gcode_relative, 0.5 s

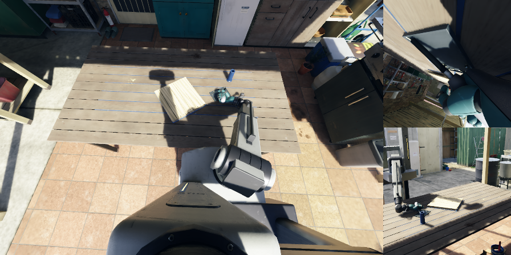R 630 -14 87, 46 67 58, 4 64 -77, 0, tips 35 65 102, 18 32 74, 5 29 74, -8 26 68, -20 27 69. Base. Camera 9 172 884, 36 1 -93, 3 -100 0

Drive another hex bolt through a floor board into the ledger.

G91 G1 X-12.6 Y-19.9 Z0.4 A-0.1 B0.0 C12.4 S0.0
